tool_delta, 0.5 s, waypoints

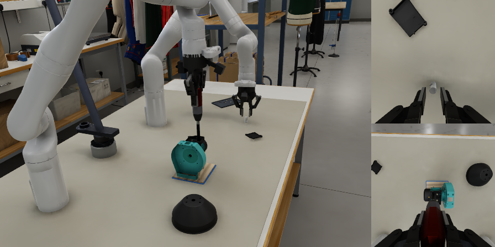R 16 335 990, 0 100 0, -40 0 -92, 30. L 248 548 1383, 0 100 0, -96 0 29, 28. Camera 605, -2 39 92, 100 6 0

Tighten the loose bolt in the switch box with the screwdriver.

R500500507500500500470 L500500500
